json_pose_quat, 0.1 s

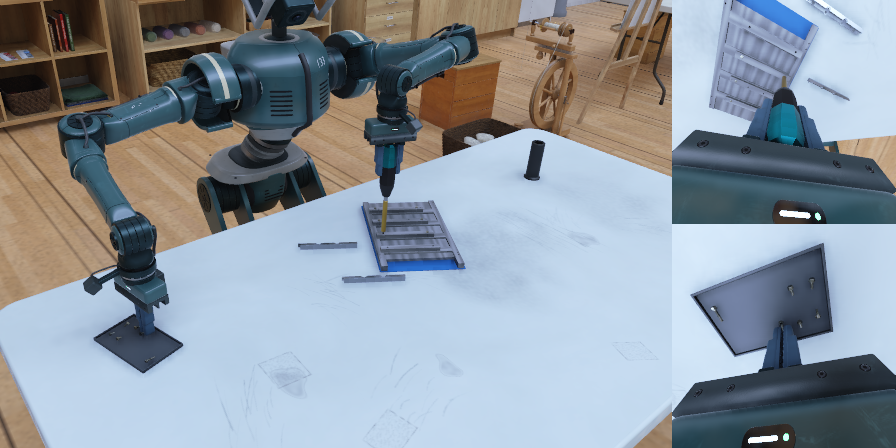R 388 -559 775, 1 0 -100, -98 -19 -1, 2. L 404 47 959, 1 -1 -100, -35 -94 0, 33. Base. Camera 1356 -873 1575, -67 54 -50, 62 79 3
{"right": {"position": [0.388, -0.559, 0.775], "rotation": [0.001, -0.770, 0.638, -0.004], "gripper": 0.002}, "left": {"position": [0.404, 0.047, 0.959], "rotation": [0.003, 0.984, -0.177, 0.003], "gripper": 0.033}, "base": [0.000, 0.000, 0.000]}

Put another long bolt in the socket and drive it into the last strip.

{"right": {"position": [0.388, -0.559, 0.773], "rotation": [0.001, -0.770, 0.638, -0.003], "gripper": 0.000}, "left": {"position": [0.403, 0.045, 0.960], "rotation": [0.001, 0.984, -0.177, 0.004], "gripper": 0.000}}
